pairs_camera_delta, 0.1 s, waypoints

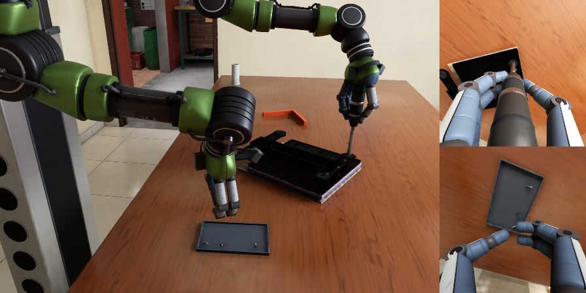R 0 128 740, 2 91 42, 32 39 -86, 10, tips 0 -14 130, 12 13 131, -12 13 131. L 356 -82 964, 0 91 42, 48 37 -80, 19, tips 0 21 145, 12 -16 146, -12 -15 145. Base. Camera 511, -2 -91 -42

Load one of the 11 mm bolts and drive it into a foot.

R: position x=+0 y=+0 z=+0 rotation rx=+0.0 ry=+0.0 rz=+0.0 grip=+1 thumb thumb_x=+0 thumb_y=+0 thumb_z=+0 index index_x=+0 index_y=+0 index_z=+0 middle middle_x=+0 middle_y=+0 middle_z=+0 | L: position x=-1 y=+0 z=+0 rotation rx=-0.4 ry=+0.5 rz=-0.7 grip=-15 thumb thumb_x=+0 thumb_y=-32 thumb_z=-17 index index_x=+0 index_y=+26 index_z=-12 middle middle_x=+0 middle_y=+22 middle_z=-10 | base forward=+0 left=+0 turn_left=+0.0
